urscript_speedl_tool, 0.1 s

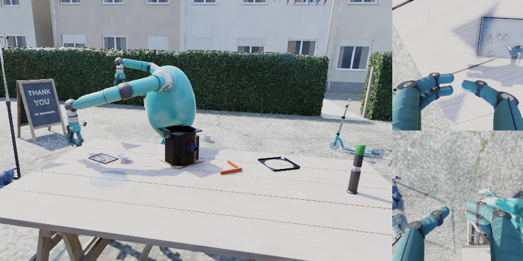R -651 290 2388, 0 100 0, 99 0 -15, 30, tips 0 -24 145, 12 23 147, -12 23 146. L -673 512 1483, 2 100 1, 84 -1 -54, 12, tips 0 15 130, 12 -14 131, -12 -14 131. Base. Camera 587, 1 26 97, 100 -3 0

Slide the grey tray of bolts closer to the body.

speedl(in_tool([0.000, 0.000, 0.000, 0.00, 0.00, 0.00]), a=5) # right
rq_move(195) # right
set_thumb([0.000, 0.000, 0.000]) # right
set_index([0.000, 0.000, 0.000]) # right
set_middle([0.000, 0.000, 0.000]) # right
speedl(in_tool([0.000, 0.000, 0.000, 0.00, 0.00, 0.00]), a=5) # left
rq_move(230) # left
set_thumb([0.000, 0.000, 0.000]) # left
set_index([0.000, 0.000, 0.000]) # left
set_middle([0.000, 0.000, 0.000]) # left
set_base([-0.124, -0.060, 0.02])
